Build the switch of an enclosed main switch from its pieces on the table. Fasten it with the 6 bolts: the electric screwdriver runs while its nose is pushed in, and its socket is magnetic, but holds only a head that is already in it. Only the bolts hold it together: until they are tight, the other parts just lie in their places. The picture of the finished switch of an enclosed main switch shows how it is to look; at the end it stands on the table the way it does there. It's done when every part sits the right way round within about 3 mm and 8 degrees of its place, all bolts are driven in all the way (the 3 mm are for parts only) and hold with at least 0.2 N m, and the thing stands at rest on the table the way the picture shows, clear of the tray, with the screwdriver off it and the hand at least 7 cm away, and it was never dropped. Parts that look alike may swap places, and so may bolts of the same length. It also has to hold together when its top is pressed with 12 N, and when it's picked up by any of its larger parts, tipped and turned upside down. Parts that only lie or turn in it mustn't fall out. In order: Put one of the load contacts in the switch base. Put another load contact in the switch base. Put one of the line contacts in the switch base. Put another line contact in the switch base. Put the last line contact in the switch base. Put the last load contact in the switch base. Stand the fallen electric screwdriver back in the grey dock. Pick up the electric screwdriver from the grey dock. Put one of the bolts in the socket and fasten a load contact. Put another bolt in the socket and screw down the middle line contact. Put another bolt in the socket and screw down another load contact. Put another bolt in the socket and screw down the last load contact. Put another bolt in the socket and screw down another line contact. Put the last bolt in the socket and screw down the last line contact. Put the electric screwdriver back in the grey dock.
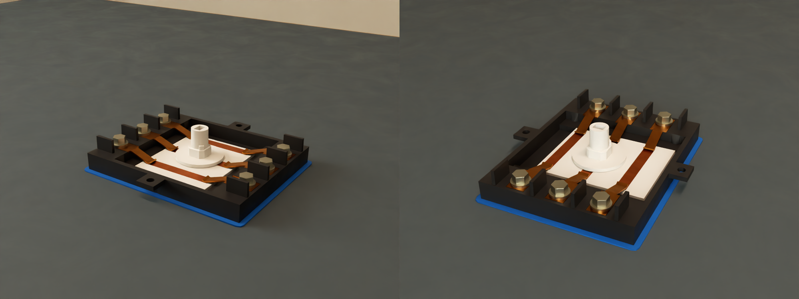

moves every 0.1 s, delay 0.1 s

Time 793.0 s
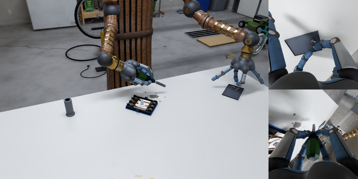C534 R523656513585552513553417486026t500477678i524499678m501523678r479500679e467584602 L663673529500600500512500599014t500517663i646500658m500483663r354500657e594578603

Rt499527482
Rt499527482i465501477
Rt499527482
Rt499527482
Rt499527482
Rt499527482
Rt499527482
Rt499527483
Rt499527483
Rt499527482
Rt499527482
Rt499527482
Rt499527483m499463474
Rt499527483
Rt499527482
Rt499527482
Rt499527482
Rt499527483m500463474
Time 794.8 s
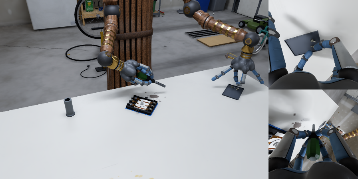C534 R523656513584552513553417485026t500477678i524499678m500523678r479500679e467584601 L663673529500600500512500599014t500517663i646500658m500483663r354500657e594578603

Rt499527483
Rt499527482
Rt499527482
Rt499527482
Rt499527482
Rt499527482
Rt499527482
Rt499527482
Rt499527482
Rt499527482
Rt499527482
Rt499527482
Rt499527482
Rt499527482
Rt499527482
Rt499527482
Rt499527482
Rt499527482
Rt499527482
Rt499527482
Rt499527482
Rt499527482
Rt499527482
Rt499527482
Rt499527482
Rt499527482
Rt499527482
Rt499527482
Rt499527482
Rt499527482
Rt499527482
Rt499528482
Rt499528482
Rt499528482
Rt499527482
Rt499528482
Rt499528482
Rt499528482
Rt499528482r537498474
Rt499528482 L499501502500501500500
Rt499528482 L498505504500504500500
Rt499528482m500463475 L497511506500506500500
Rt499528482 L496517507500508500500
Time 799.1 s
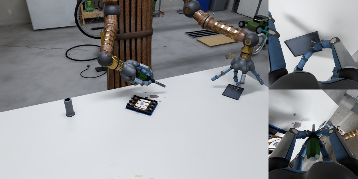C534 R523657513584552513553417485026t500477678i524499678m500523678r479500679e467584601 L663675530500600501516499599014t500517663i646500658m500483663r354500657e594579604

Rt499528482 L496518506499507500500
Rt499528482 L498513504
Rt499528482 L499508502500501499500
Rt499528482 L499504500
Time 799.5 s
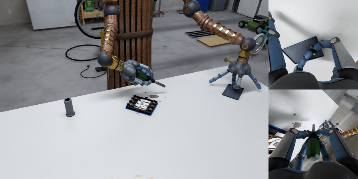C534 R523656513584552513553417485026t500477678i524499678m500523678r479500679e467584601 L662682532499600500524500597014t500517663i646500658m500483663r354500657e594578604

Rt499528482 L499502500
Rt499528482 L500500501
Rt499528482
Rt499528482 Lt500501501
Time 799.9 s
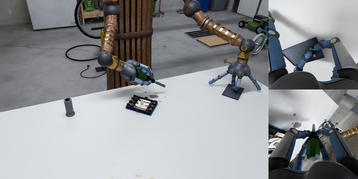C534 R523657513584552513553417485026t500477678i524499678m500523678r479500679e467584601 L662683532500600500524500597014t500516662i646500658m500483663r354500657e595578604

Rt499528482 Lt500496501m500504500
Rt499528482
Rt499528482 Lt500496500m500505500
Rt499528482 Lt500495500m500505500
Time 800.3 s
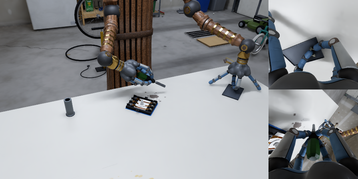C534 R523657513584552513553417485026t500477678i524499678m500523678r479500679e467584601 L662683532500600501524499597007t500513663i646500658m500486663r354500657e595578604

Rt499528482 Lt500495500m500505500
Rt499528482 Lm500505500
Rt499528482 Lt500500499m500501499
Rt499528482i465500478 Lt500498497i499500501m500504496r502500502
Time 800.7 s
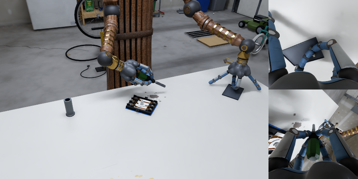C534 R523656513584552513553417486026t500477678i524499678m500523678r479500679e467584601 L662683532500600500524500597000t500509664i646500658m500490664r354500657e595578604

Rt499528482 Li496500504m500505495r506500505
Rt499528481 Lt500497498i494500505r508500506
Rt499528481 Lt500497498i493500506r508500506
Rt499528481 Lt500496498i493500505m500506496r508500506
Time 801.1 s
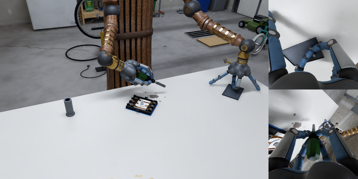C534 R523657513584552513553417485026t500477678i524499678m501523678r479500679e467584601 L662683532500600500524500597000t500509662i641500662m500490662r360500662e595578604

Rt499528481 Lt500496497i492500506r507500505
Rt499528481 Lt500495497i493500505m500507495r508500505
Rt499528481 Li492500505m500508494r508500505
Rt499528481i465500477 L499496501i492500505r508500505
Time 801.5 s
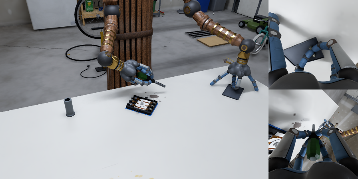C534 R523656513584552513553417485026t500477678i524499678m501523678r479500679e467584601 L662683532500600500524500597000t500509662i634500668m500490662r368500668e595578604

Rt499528481 L499493501t500495496i492500505r508500505
Rt499528481 L499486501i492500505r508500505
Rt499528481m499464475 L499480501i493500504r508500504
Rt499528481 L499481501r508500504
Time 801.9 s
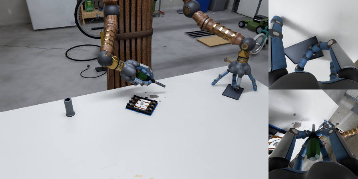C534 R523657513584552513553417485026t500477678i524499678m501523678r479500679e467584601 L662678532500600500524500597000t500508662i624500673m500490662r377500673e593579605

Rt499528481 L499485501
Rt499528481 Li497500501
Rt499528481 L499497500r502500501
Rt499528481m500464475 Li497500501
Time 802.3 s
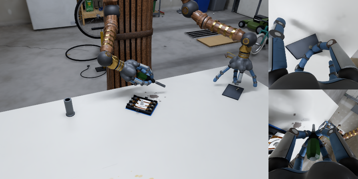C534 R523656513584552513553417485026t500477678i524499678m500523678r479500679e467584601 L662674533500600500524500597000t500508662i619500676m500490662r383500677e592580606

Rt499528481 Li497500501
Rt499528481 Li497500501
Rt499528481
Rt499528481
Rt499528481
Rt499528481
Rt499528481
Rt499528481
Rt499528481
Rt499528481
Rt499528481
Rt499528481
Rt499528481
Rt499528481
Rt499528481
Rt499528481
Rt499528481
Rt499528481
Rt499528481
Rt499528481
Rt499528481
Rt499528481 L498499501500499500500
Rt499528481 L491499501500498500500
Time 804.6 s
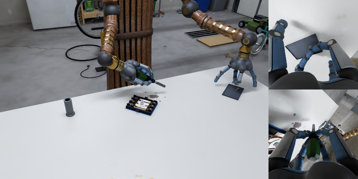C534 R523656513584552513553417485026t500477678i524499678m501523678r479500679e467584601 L662674532500600500524500597000t500508662i615500677m500490662r384500677e592580606

R499498501t499528481 L481500500500496500500m500508495
Rt499528481 L467502500500494500500
Rt499528481 L455502499500492500500
Rt499528481 L449501499500490500500
